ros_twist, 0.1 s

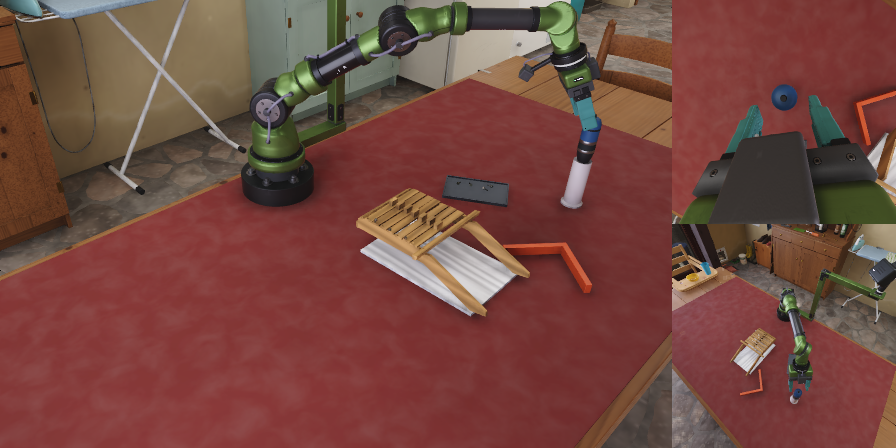R 493 439 216, 33 28 -90, 66 -75 1, 64. Camera 985 -755 771, -59 56 -58, 69 73 1

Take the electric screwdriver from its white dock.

twist: {linear: {x: 0.018, y: 0.004, z: -0.045}, angular: {x: 0.00, y: 0.00, z: 0.00}}
gripper: {position: 0.064}
